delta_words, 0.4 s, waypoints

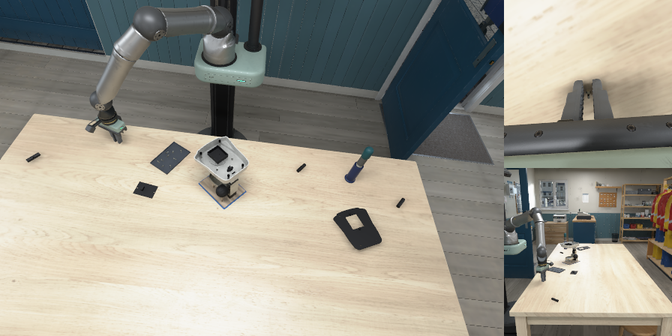R -497 1016 820, -1 100 -1, -90 0 43, 11. Base. Camera 1788, 8 82 57, 100 -9 0

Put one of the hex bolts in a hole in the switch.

R up 5 close 11 B500500500
